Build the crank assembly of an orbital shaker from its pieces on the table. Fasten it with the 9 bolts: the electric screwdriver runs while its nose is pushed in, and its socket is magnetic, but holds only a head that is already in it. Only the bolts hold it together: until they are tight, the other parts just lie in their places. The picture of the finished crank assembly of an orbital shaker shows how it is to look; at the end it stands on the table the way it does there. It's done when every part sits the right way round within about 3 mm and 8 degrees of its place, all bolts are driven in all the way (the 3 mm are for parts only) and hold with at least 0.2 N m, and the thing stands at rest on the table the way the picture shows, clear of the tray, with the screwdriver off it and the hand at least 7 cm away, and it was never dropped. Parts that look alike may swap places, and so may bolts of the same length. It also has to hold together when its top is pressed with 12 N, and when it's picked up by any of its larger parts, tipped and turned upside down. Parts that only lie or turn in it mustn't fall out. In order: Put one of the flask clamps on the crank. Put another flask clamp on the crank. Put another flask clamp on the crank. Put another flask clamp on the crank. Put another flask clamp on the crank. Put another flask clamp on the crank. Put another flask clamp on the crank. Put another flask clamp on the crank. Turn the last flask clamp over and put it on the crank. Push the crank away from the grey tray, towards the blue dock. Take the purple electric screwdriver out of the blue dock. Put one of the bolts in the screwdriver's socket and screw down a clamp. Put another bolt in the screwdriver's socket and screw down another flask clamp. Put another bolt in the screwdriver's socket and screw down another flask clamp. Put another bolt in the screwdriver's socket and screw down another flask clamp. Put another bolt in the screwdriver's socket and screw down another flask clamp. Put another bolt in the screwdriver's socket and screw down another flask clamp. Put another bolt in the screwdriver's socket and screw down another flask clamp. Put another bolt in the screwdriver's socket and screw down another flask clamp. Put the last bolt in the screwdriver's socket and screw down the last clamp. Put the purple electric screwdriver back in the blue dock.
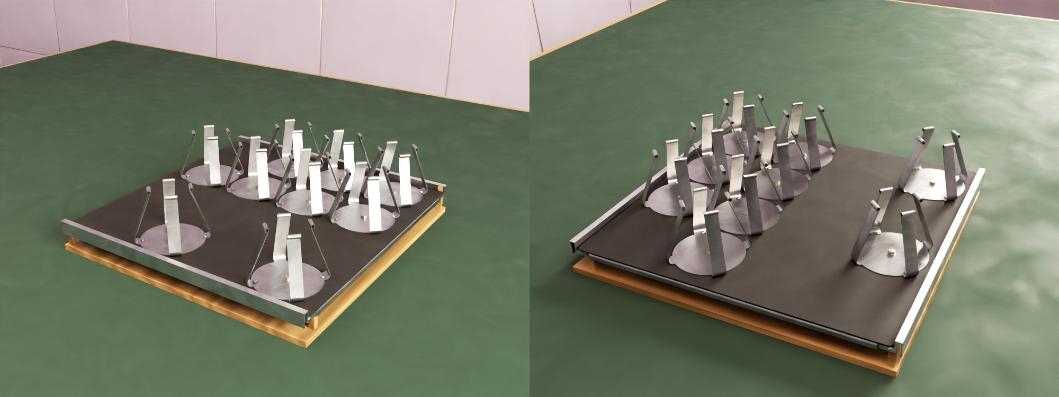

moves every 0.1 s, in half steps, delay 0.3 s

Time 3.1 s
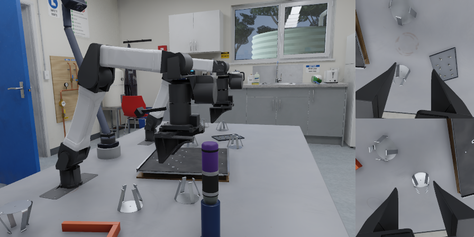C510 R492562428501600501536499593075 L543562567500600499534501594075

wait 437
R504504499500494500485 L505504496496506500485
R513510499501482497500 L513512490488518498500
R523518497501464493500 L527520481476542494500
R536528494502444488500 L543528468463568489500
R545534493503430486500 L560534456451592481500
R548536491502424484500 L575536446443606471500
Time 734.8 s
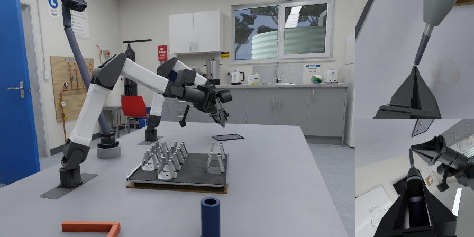C510 R540543542577523560446472580033 L554566560524571434413546518001

R504484505503496492500 L488480486490508506500
R504484505501494491500 L487478484491510510500
R504486505498492490500 L485482484494514511500
R500488506497490488500 L483484483494514513500
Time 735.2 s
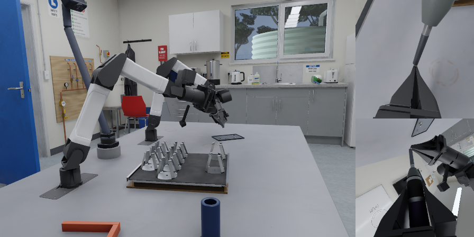C510 R540543542577523560446472579033 L554566560524571434413545518001

R502488506495490487500 L480486487495516515500
R502490506495488487500 L478486487495514515500
R502490506495488487500 L478488487497516514500
hold
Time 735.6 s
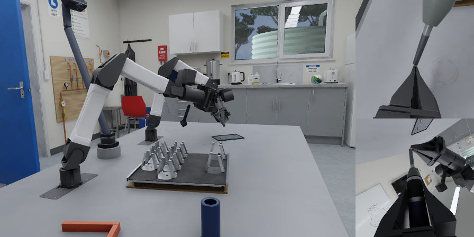C510 R540542542576521561444474579033 L555565560520573435412543521001

L478488487494510511500
R503486507500494489500 L481492490495508509500
R506476504504496488500 L485498495499504507500
R508472503506496487500 L488500496500504504500
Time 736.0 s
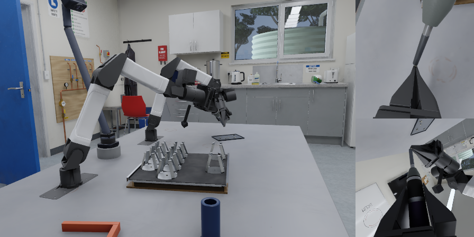C510 R540542542575521563441478577033 L555565560515575436412540527001

hold
L490498496
R507470506506498487500
hold
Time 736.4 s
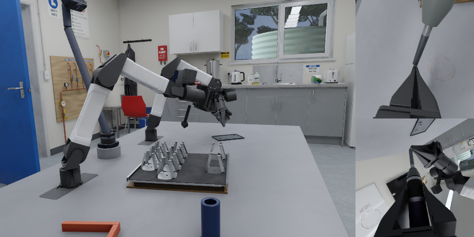C510 R540542542574521564439479577033 L554566560513576437412538528001

hold
R509470505
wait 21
R509472505
R504478509504496490500 L491494493495502504500
R497488514504494494500 L492490490491502504500
R493492516505492496500 L493488488
R493492516506492498500 L496488489490502502500
R491494516506490498500 L497486486
R490494517 L499486486
R495490515 L497488486
R502486510504496494500 L493488488491502504500
R505486507505500496500 L488486487488502503500
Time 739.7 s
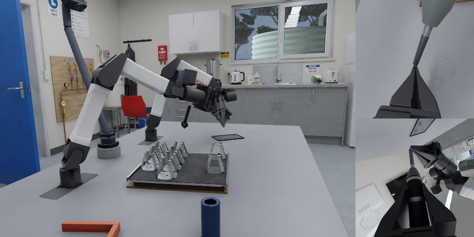C510 R539542543573521565438479576033 L554566560513577437412538528001

R506486504505504496500 L483482485484500504500
R507488501506506498500 L483482483484498502500
R508484503508508499500 L483478485480494499500
R510482503511510500500 L487476484480494497500
R508482503511510500500 L489476483480494497500
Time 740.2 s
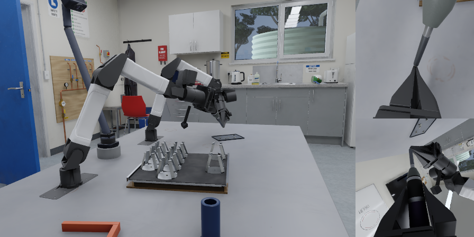C510 R539543543573522565439479576033 L554566560513577437412538528001

L491476482480496497500
R509480501
R512472502508506493500 L494480485485500500500
R513462501508506488500 L496486491491500499500
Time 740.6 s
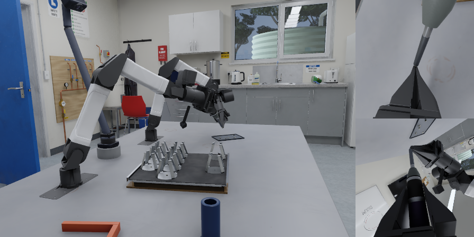C510 R539543543574522564441476577033 L553567560518575437412541524001

R514458503510506487500 L497488493
hold
hold
hold
hold
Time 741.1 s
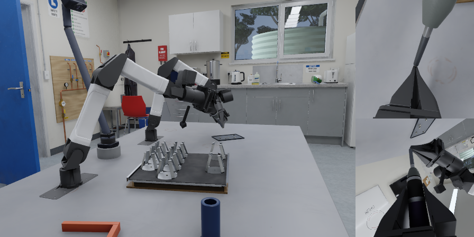C510 R539543543575522562443475578033 L553567560520574436412543522001

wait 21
L495490493
R512464504 L494488491
R510470503506502489500 L492486490491502504500
R510478503505500491500 L490482487489504504500
R507480501503498490500 L488480486488506507500
R505484502500496489500 L487478484488510509500
R504484505497494488500 L484480483490512513500
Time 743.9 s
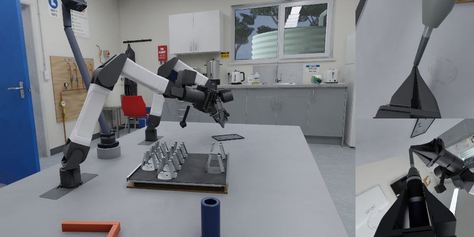C510 R539543543575522562443474578033 L554567560520574436412543522001

R504486505497492488500 L483482483493516514500
R504488505497490486500 L481482484493516516500
R502488506495488487500 L477484486495516515500
R503490507495488487500 L475486486496516517500
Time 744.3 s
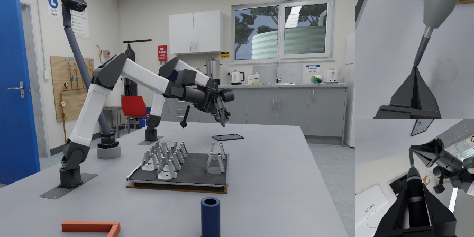C510 R540543542575521562442476578033 L555566560518575436412541523001

R503490507495488487500 L476488488496516517500
hold
R505488507 L477490490494510511500
R505478507502494488500 L482494492497506508500
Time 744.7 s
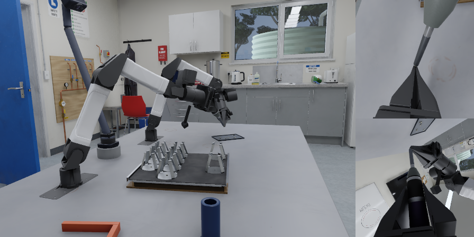C510 R540542542574520564439480577033 L555565560512577437412538529001

R507470506506496487500 L488498496500504504500
R509468505
R507468506506498487500 L490498496
R507468508
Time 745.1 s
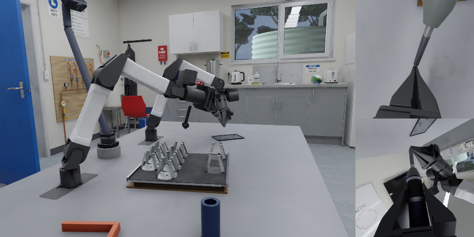C510 R540542542573520566437482575033 L555566560508578438412535532001

hold
R509470505506498487500
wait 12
R507472508 L487496494
R505480507504498490500 L486492491494504507500
R504484505503496490500 L483488490493506509500
R504488505500494489500 L478484487492508512500
R503488503497490488500 L478484487493512516500
R503490503495488487500 L477484486496514517500
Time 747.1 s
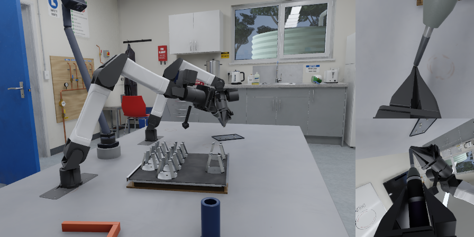C510 R540542542572520566436482575033 L555566560508579439412535533001

R503490503495488487500 L477486486497516519500
R502490506495488487500 L476486488499516518500
R502490506494488485500 L474486489499516520500
R502492506494486485500 L473488491499514520500
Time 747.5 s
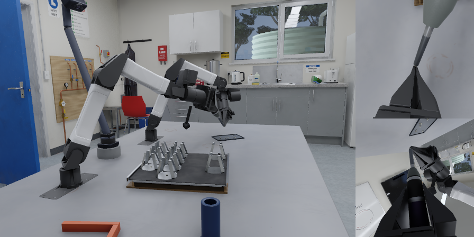C510 R540542542571520567434485574033 L555565560504580440413532537001

R502492506495488487500 L473488491499512518500
L475488491
R505484507500494489500 L479490491498506512500
R509474507503496486500 L485496495501506508500
